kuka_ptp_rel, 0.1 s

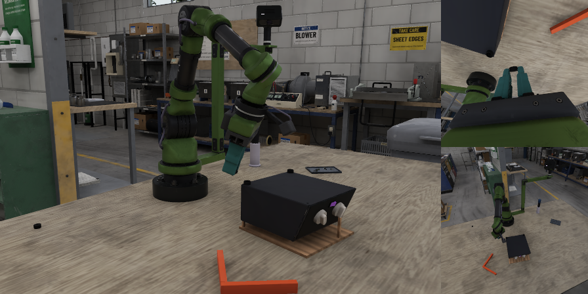R joints 26 21 5 97 -39 98 110, 318 -155 170, -35 0 -94, 36 -92 -14, 16. Camera 821 -805 378, -62 76 -20, 77 64 0

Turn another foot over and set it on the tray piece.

PTP_REL {A1 0.28, A2 -0.61, A3 0.89, A4 0.25, A5 3.02, A6 -2.85, A7 -0.85}
GRIP(13.6)
